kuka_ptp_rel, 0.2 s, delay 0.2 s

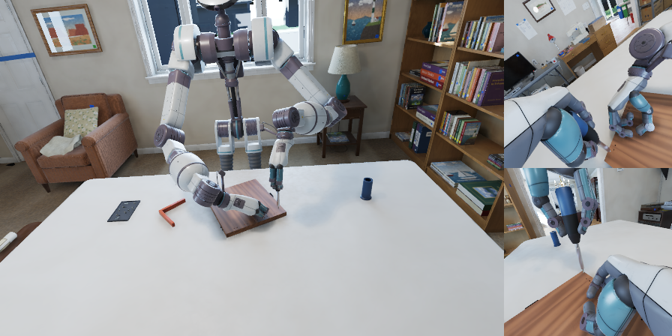R joints 47 12 -52 62 89 -66 -25, 612 128 28, -56 33 -76, 50 86 0, 0, tips 24 44 133, 27 73 135, 9 55 93. L joints 27 41 -29 116 30 -74 29, 620 219 168, 0 -1 -100, -98 18 -1, 21, tips 22 -36 153, 34 -79 154, 9 -77 154. Torso joints 564. Base. Camera 1546 199 760, -87 -7 -49, -4 100 -9

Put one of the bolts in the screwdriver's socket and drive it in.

R: PTP_REL {A1 -0.01, A2 0.01, A3 -0.02, A4 0.06, A5 -0.03, A6 0.02, A7 0.05}
L: PTP_REL {A1 0.09, A2 -0.29, A3 -0.20, A4 -0.18, A5 -0.27, A6 0.02, A7 0.05}
L: GRIP(6.6)
